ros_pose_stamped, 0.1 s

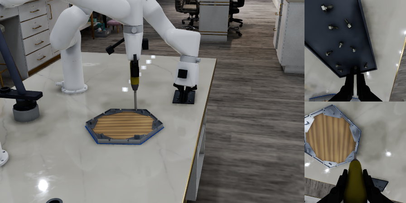R 433 122 192, 0 0 -100, -34 94 0, 34. L 610 271 31, -8 -26 -96, 96 -29 0, 6. Camera 814 -1153 620, -22 89 -39, 97 23 -2
right_pose: {position: {x: 0.4332, y: 0.1218, z: 0.1919}, orientation: {x: 0.174, y: -0.985, z: -0.001, w: 0.002}}
right_gripper: {position: 0.0340}
left_pose: {position: {x: 0.6095, y: 0.2712, z: 0.0310}, orientation: {x: 0.795, y: 0.591, z: -0.110, w: 0.084}}
left_gripper: {position: 0.0060}

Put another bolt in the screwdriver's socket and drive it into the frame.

right_pose: {position: {x: 0.4333, y: 0.1205, z: 0.1871}, orientation: {x: 0.174, y: -0.985, z: -0.001, w: 0.002}}
right_gripper: {position: 0.0003}
left_pose: {position: {x: 0.6093, y: 0.2703, z: 0.0301}, orientation: {x: 0.795, y: 0.590, z: -0.110, w: 0.084}}
left_gripper: {position: 0.0000}
